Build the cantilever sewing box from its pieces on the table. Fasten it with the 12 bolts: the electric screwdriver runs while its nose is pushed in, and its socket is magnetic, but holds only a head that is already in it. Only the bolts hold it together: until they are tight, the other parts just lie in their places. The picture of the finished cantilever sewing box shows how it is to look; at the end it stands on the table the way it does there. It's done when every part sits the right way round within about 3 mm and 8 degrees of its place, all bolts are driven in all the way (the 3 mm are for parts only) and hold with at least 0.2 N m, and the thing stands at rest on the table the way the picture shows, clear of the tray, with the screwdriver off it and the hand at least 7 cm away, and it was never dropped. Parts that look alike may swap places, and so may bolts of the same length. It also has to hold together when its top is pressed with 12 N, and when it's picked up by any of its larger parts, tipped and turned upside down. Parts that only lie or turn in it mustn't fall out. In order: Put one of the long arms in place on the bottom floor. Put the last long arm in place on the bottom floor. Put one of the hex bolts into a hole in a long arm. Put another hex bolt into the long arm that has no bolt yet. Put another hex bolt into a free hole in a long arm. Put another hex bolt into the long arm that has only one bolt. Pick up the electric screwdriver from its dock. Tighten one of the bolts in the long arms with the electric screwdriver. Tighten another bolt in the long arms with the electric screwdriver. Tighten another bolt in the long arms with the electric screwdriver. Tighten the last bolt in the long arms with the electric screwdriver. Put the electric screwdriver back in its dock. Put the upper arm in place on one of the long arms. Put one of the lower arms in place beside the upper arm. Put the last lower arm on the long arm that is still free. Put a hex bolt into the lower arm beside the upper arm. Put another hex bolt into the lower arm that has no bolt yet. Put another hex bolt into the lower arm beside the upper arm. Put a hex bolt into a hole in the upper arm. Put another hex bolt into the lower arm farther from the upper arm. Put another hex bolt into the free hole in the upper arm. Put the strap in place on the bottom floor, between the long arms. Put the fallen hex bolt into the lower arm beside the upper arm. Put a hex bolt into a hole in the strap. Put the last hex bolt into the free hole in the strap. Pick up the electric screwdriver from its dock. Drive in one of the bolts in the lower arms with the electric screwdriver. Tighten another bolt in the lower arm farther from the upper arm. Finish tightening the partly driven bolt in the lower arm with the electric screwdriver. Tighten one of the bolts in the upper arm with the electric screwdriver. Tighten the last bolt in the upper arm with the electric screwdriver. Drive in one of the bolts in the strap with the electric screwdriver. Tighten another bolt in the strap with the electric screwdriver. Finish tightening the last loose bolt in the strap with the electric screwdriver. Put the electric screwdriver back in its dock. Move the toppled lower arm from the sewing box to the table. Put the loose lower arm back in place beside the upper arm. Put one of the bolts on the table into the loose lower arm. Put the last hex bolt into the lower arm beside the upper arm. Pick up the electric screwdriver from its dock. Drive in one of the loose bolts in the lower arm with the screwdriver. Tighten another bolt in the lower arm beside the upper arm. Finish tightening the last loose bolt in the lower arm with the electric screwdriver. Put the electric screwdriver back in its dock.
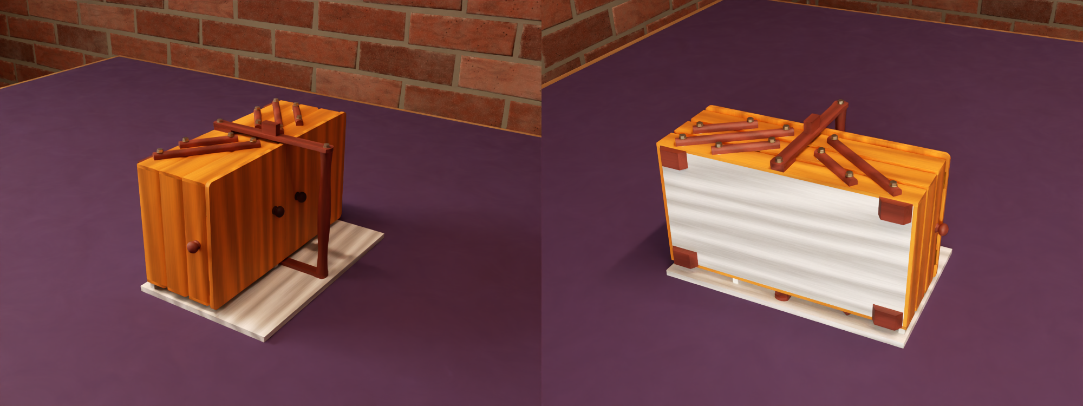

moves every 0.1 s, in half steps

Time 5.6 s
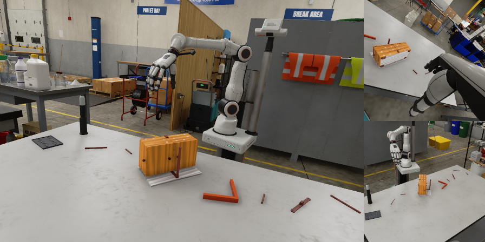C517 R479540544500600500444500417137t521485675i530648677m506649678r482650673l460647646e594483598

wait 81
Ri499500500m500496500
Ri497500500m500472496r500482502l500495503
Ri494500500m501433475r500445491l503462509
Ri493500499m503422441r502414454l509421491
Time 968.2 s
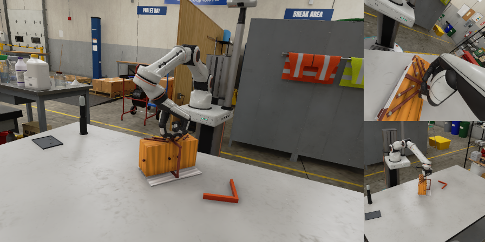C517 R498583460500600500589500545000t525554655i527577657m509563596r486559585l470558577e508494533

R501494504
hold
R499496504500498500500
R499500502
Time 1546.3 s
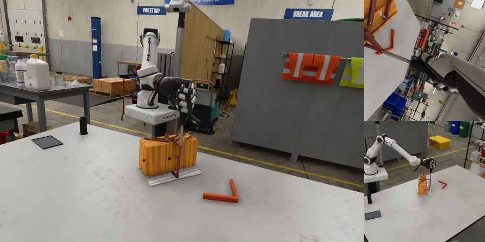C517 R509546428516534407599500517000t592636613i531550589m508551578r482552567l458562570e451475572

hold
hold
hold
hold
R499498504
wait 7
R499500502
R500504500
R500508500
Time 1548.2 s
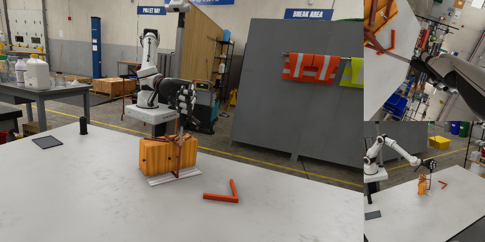C517 R509548427516536408599500517000t591636613i531550589m508551578r482552567l458562570e451476571

hold
hold
hold
R499506502
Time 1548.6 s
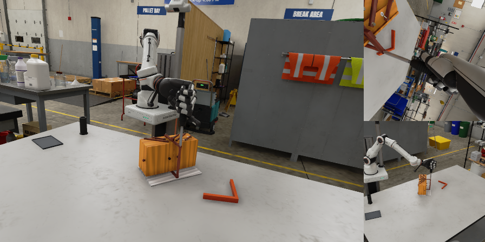C517 R509548427516536408599500517000t591636613i531550589m508551578r482552567l458562570e451476570

hold
R499508502
hold
R499506502
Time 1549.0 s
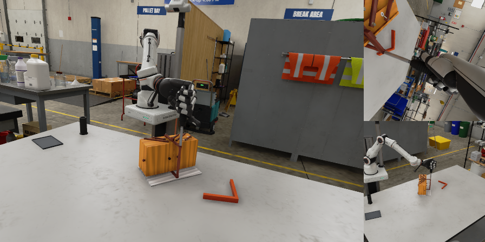C517 R509548427516536408599500517000t591636613i531550589m508551578r482552567l458562570e451476570

hold
hold
hold
hold
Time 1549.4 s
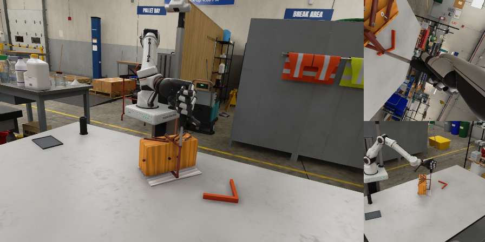C517 R509548427516536408599500517000t591636613i531550589m508551578r482552567l458562570e451476570

hold
R499506502
hold
R498508501
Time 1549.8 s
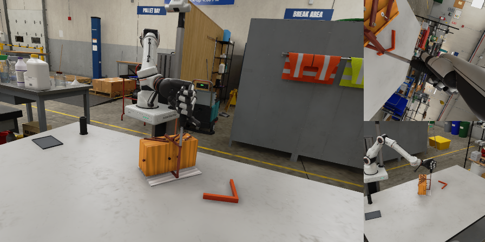C517 R509548427516536408599500517000t591636613i531550589m508551578r482552567l458562570e451476570

hold
hold
hold
hold
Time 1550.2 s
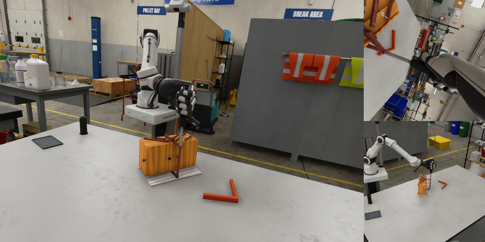C517 R509548427516536408599500517000t591636613i531550589m508551578r482552567l458562570e451476570

hold
hold
R499506502
hold
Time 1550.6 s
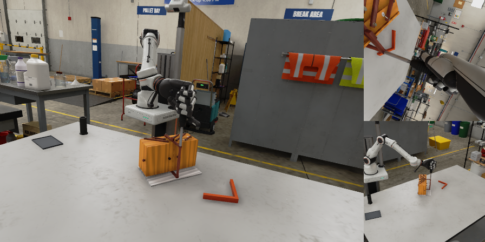C517 R509548427516536408599500517000t591636613i531550589m508551578r482552567l458562570e451476570

hold
hold
hold
R500506500
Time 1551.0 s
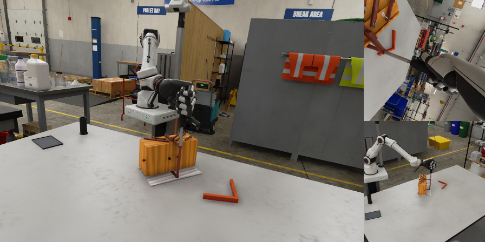C517 R509549427516536408599500517000t591636613i531550589m508551578r482552567l458562570e451476570

hold
R499506502
hold
hold
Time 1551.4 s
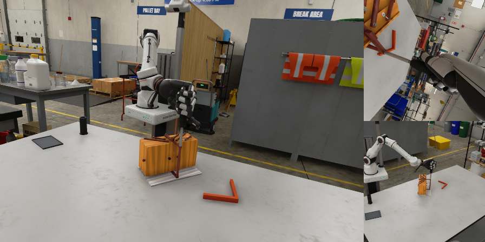C517 R509549427516536408599500517000t592636613i531550589m508551579r482552568l458562570e451476570

R499506502
hold
hold
R499508502
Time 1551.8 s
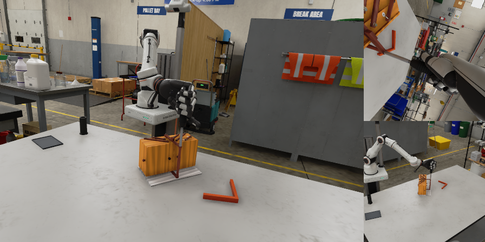C517 R509549427516536408599500517000t591636613i531550589m508551578r482552567l458562570e451476570

hold
hold
hold
hold
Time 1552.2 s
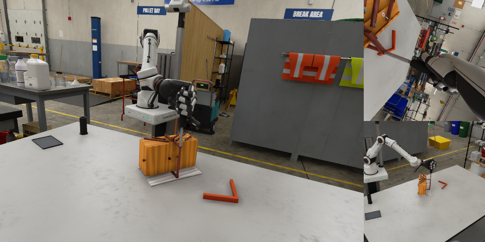C517 R509549427516536408599500517000t591636613i531550589m508551578r482552567l458562570e451476570

hold
hold
hold
hold
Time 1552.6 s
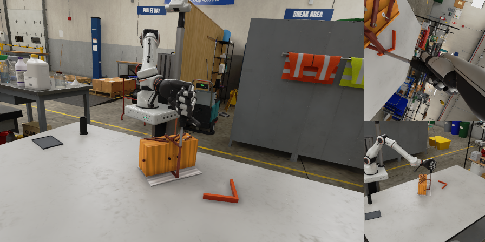C517 R509549427516536408599500517000t591636613i531550589m508551578r482552567l458562570e451476570

hold
R499506502
R497498503
R497490505
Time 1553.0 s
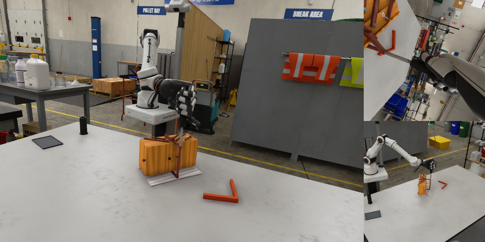C517 R509549427516536408599500517000t591636613i531550589m508551578r482552567l458562570e451476570

hold
hold
hold
R499498502
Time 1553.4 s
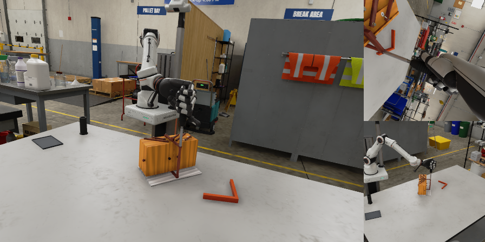C517 R509548427516535408599500517000t591636613i531550589m508551578r482552567l458562570e451476571

hold
hold
hold
R501498504
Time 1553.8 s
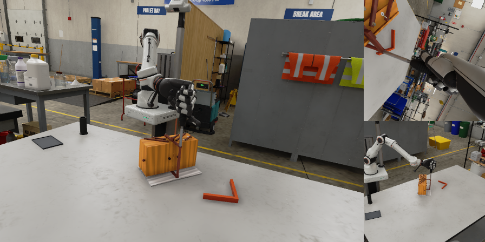C517 R509548427516535408599500517000t591636613i531550589m508551578r482552567l458562570e451476571

hold
hold
hold
hold
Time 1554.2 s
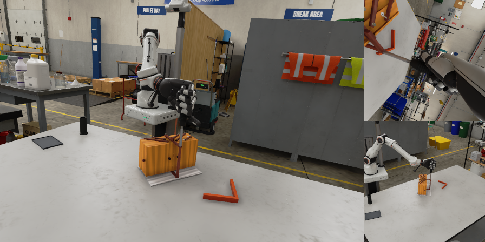C517 R509548427516535408599500517000t591636613i531550589m508551578r482552567l458562570e451475571

hold
R499494502
R499480502
R499468502
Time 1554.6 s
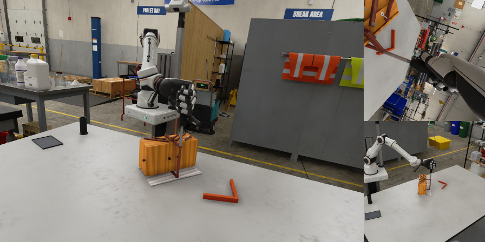C517 R509547427516535408599501517000t592636613i531550589m508551578r482552567l458562570e451475571

R499468502
hold
hold
hold
hold
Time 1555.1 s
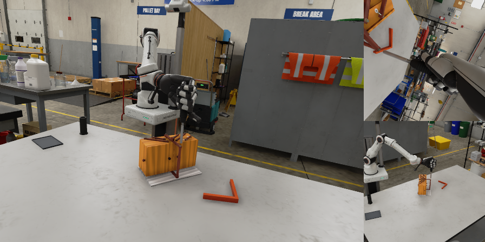C517 R509543427516534407599500517000t591636613i531550589m508551578r482552567l458562570e451475572

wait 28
R498496506
R492490516
R485484527
R477484542
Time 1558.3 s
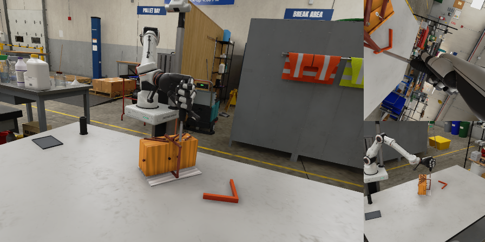C517 R507542430516534407599500517000t591636613i531550589m508551578r482552567l458562570e450473575

R472492551
R465496563
R462500569
R462502567
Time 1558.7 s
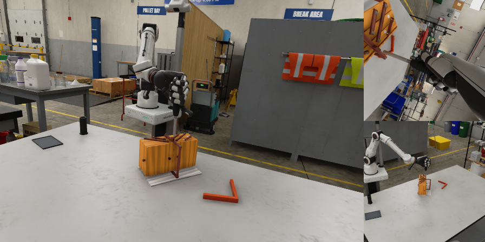C517 R500541442516533407599500517000t591636613i531550589m508551578r482552567l458562570e447466585

R465504557
R469504550
R473506542
R479504534
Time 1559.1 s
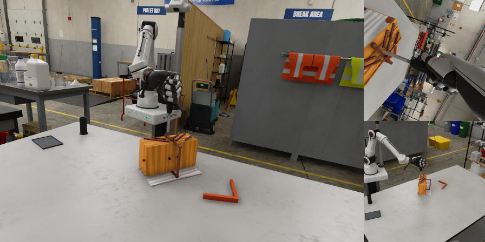C517 R493543453516533407599500517000t591636613i531550589m508551578r482552567l458562570e445463593

R483504525
R492500514
hold
hold
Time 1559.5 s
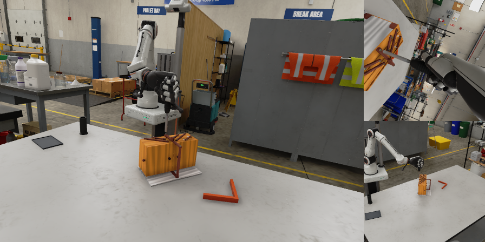C517 R491543456516534407599500517000t591636613i531550589m508551578r482552567l458562570e444462596

hold
hold
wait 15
R499498504
R499502504
